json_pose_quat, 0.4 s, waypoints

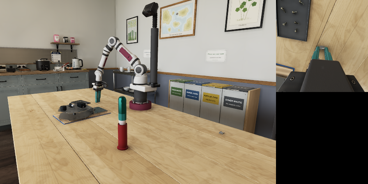R 200 -337 15, 4 -12 -99, -95 -32 0, 17. Camera 809 1027 377, -60 -78 -19, -80 61 1
{"arm": {"position": [0.200, -0.337, 0.015], "rotation": [0.039, 0.811, -0.582, 0.052], "gripper": 0.017}}

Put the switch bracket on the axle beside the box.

{"arm": {"position": [0.200, -0.337, 0.025], "rotation": [0.024, 0.806, -0.590, 0.039], "gripper": 0.013}}
